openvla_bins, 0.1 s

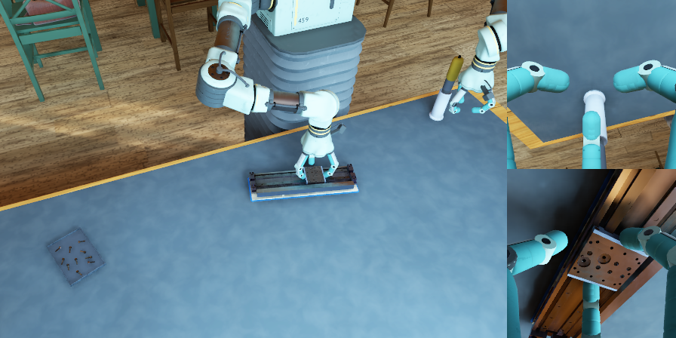R 178 0 1297, 0 69 72, 8 72 -69, 57, tips 0 -33 146, 33 18 146, -34 19 147. L 638 -184 1327, 0 68 74, -87 36 -33, 43, tips 0 29 133, 26 -15 133, -26 -15 133. Base. Camera 986, 0 -68 -73

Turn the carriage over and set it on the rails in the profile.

127 128 128 128 128 128 99 128 128 128 128 128 128 128 128 128 128 128 128 128 128 128 78 128 128 128 128 128 128 128 128 128 128 128 128
